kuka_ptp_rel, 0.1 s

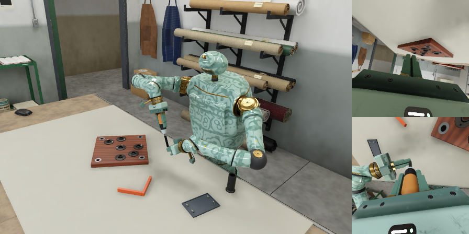R joints 111 37 -83 114 131 -89 104, 452 -47 232, 0 41 -91, 1 -91 -41, 31. L joints 70 45 -72 115 110 -50 157, 452 16 113, 0 -84 -54, 100 0 0, 3. Torso joints 222. Base. Camera 1249 939 863, -61 -68 -42, -75 66 4

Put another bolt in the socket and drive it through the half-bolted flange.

R: PTP_REL {A1 -0.11, A2 0.06, A3 -0.03, A4 0.16, A5 -0.18, A6 0.11, A7 0.04}
R: GRIP(0.3)
L: GRIP(0.0)
